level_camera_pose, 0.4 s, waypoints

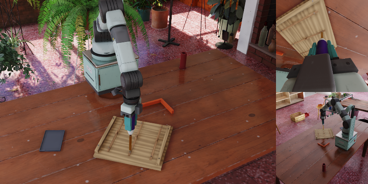R -17 897 1148, -1 100 0, -46 -1 -89, 35. Camera 1068, 1 54 84, 100 -2 0
R496724537499600500454499411035

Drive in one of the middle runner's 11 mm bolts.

R496727537499600500454499411025
